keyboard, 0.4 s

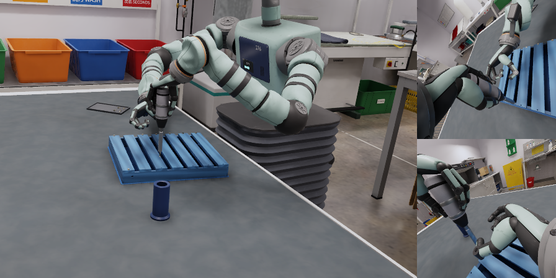R -119 422 1201, 56 40 -73, -79 0 -61, 28, tips 13 11 91, 13 68 92, 5 37 63. L -93 360 1167, -1 100 3, 92 2 -38, 26, tips 12 -18 104, 20 -56 106, 5 -57 105. Base. Camera 567, 3 35 94, 100 -9 0

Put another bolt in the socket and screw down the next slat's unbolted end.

R> d3 w3 L> d3 f16 w4 x15
